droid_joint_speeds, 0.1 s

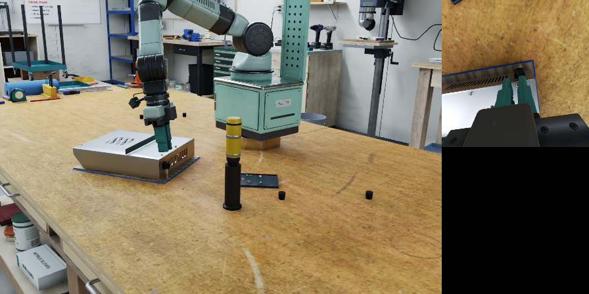R joints 19 62 46 102 -51 42 -68, 461 110 856, -7 13 -99, 86 50 0, 12. Camera 1094 1133 1217, -61 -74 -29, -78 63 1

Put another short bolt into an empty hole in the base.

[0.00, 0.00, 0.00, 0.00, 0.00, 0.00, 0.00, 0.87]
